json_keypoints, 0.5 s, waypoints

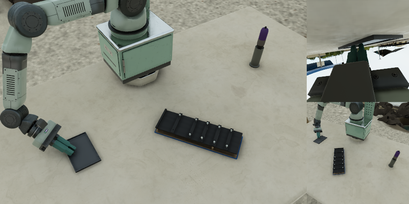R 266 -432 21, 65 53 -55, -63 77 0, 6. Camera 944 -500 898, -59 36 -72, 53 85 -1
{"arm": {"points": [188.6, -495.2, 87.4, 274.3, -441.7, 21.3, 257.8, -421.6, 21.3]}}

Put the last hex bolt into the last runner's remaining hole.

{"arm": {"points": [214.4, -444.1, 143.6, 289.1, -392.6, 64.4, 276.1, -377.4, 64.5]}}
